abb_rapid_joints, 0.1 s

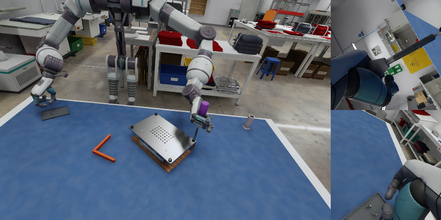R joints 18 43 -32 115 8 -84 68, 567 -290 837, 0 0 -100, 88 -48 0, 1, tips 24 43 133, 27 74 136, 8 54 92. L joints 57 66 -79 82 -55 -41 53, 792 646 1005, 65 76 -2, -76 65 -8, 0, tips 48 -74 129, 29 -47 85, 8 -47 83. Torso joints 568. Base. Camera 1327 406 1461, -80 2 -60, -5 99 10
T_ROB_R: MoveAbsJ [17.9,42.5,-31.9,115.2,7.7,-83.7,68.3], vmax, fine, tool0;
T_ROB_R: g_MoveTo 0.6;
T_ROB_R: Set_thumb [24.4,42.9,133.1];
T_ROB_R: Set_index [26.8,73.8,135.8];
T_ROB_R: Set_middle [8.3,54.0,92.5];
T_ROB_L: MoveAbsJ [56.5,66.1,-79.1,81.6,-54.6,-41.4,53.5], vmax, fine, tool0;
T_ROB_L: g_MoveTo 0.0;
T_ROB_L: Set_thumb [47.9,-74.3,129.2];
T_ROB_L: Set_index [29.3,-47.1,85.2];
T_ROB_L: Set_middle [7.6,-47.0,83.2];
Set_torso [567.6];
Set_base [0.0,0.0,0.0];

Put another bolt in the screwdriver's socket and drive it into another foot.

T_ROB_R: MoveAbsJ [17.8,42.5,-31.9,115.2,7.8,-83.7,68.3], vmax, fine, tool0;
T_ROB_R: g_MoveTo 0.2;
T_ROB_R: Set_thumb [24.4,42.7,133.1];
T_ROB_R: Set_index [26.8,73.7,135.7];
T_ROB_R: Set_middle [8.2,54.1,92.4];
T_ROB_L: MoveAbsJ [56.5,66.1,-79.1,81.5,-54.3,-41.1,53.6], vmax, fine, tool0;
T_ROB_L: Set_thumb [46.2,-77.9,127.5];
T_ROB_L: Set_index [30.9,-56.1,71.2];
T_ROB_L: Set_middle [7.6,-56.9,73.0];
Set_base [0.0,-0.1,0.0];
